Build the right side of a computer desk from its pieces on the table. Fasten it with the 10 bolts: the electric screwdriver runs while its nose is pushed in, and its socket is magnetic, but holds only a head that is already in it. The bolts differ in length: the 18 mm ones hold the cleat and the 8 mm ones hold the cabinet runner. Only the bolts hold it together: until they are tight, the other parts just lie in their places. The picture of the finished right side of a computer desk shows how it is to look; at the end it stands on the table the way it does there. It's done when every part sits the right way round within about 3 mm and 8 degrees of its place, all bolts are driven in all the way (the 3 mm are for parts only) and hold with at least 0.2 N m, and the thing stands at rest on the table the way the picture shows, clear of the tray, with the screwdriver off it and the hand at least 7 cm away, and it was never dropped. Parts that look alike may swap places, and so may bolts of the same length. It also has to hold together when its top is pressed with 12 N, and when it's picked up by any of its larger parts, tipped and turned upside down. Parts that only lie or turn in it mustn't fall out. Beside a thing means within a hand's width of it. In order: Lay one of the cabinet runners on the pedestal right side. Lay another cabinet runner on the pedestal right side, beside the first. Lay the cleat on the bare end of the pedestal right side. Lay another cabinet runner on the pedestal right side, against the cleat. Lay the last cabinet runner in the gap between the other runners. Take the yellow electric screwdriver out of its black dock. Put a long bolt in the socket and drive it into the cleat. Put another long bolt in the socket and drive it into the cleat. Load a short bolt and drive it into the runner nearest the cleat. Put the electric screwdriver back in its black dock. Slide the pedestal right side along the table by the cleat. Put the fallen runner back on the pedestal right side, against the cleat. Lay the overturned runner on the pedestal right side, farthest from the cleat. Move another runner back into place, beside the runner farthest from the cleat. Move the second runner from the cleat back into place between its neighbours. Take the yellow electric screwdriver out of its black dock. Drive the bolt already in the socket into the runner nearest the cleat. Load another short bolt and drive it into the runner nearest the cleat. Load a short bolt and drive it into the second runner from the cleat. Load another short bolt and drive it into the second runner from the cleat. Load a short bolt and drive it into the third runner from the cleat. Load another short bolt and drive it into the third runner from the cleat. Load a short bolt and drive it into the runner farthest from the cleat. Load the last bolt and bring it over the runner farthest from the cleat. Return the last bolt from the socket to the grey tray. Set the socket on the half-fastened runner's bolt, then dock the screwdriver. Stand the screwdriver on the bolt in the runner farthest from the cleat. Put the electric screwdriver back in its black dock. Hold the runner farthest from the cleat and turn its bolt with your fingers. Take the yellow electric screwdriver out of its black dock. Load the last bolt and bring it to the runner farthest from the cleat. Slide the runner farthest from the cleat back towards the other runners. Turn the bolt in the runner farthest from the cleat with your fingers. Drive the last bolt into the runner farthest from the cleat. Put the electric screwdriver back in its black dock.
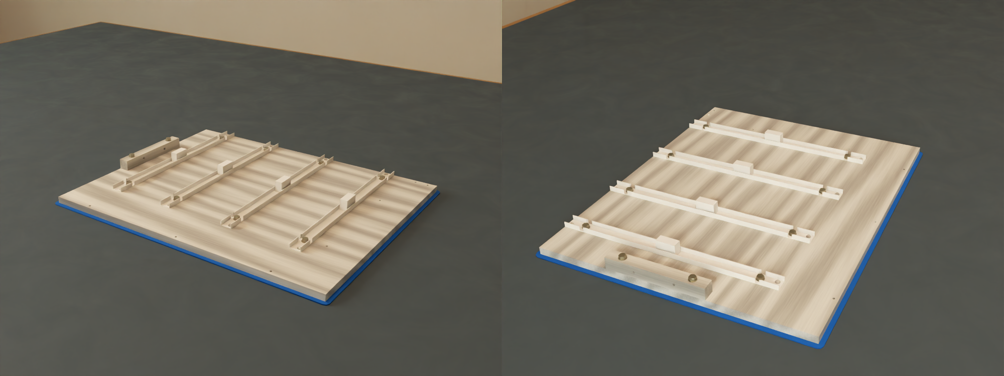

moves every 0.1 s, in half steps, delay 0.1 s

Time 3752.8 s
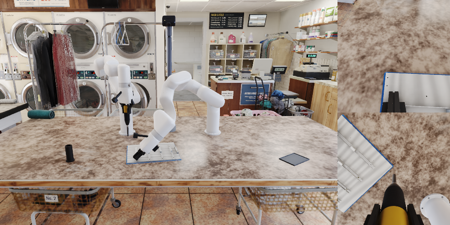C516 R432597605502600500418501557035e382536700 L453648546430571490486500599000e519559642

L501508502500538498500
L501508502500532500500
L501508502500518500500
L501506502
L501502502
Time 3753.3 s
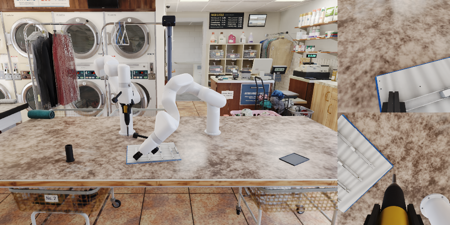C516 R432597605502600500418501557035e382536700 L453648546430571508511501599000e520562636

L501500502
L500498500
L500496500500500500510
L500494500
L500494500500494500500
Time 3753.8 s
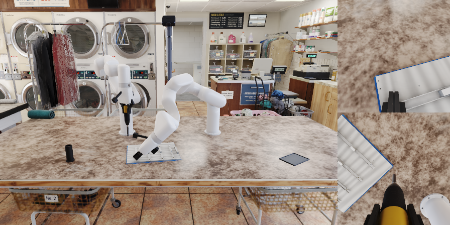C516 R432597605502600500418501557035e382536700 L453648547430571508512500599000e520562636

L498496500500480500500
L498500501500468500500
L500500500500464500500
L502502499500462500500
L500500498500462500500
